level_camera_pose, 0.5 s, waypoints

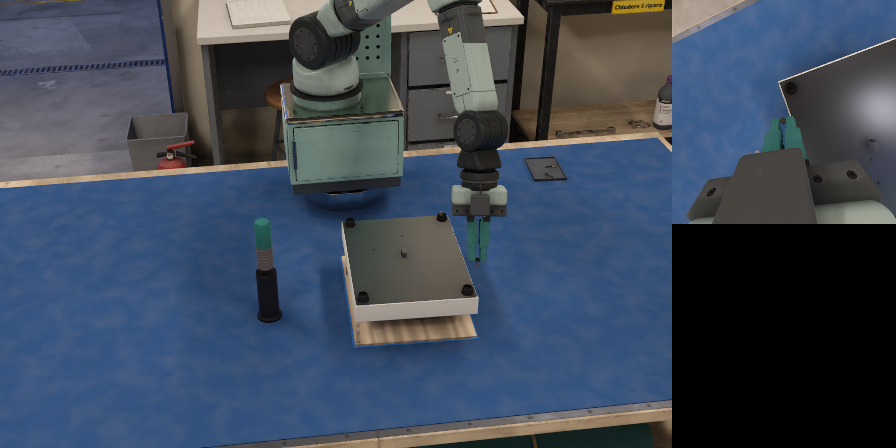R 232 887 1342, -2 94 -35, -100 1 8, 9. Camera 1024, -1 52 85, 100 3 0
R558722586498594465400501508009

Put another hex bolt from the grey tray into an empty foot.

R553723575483585451406501534007
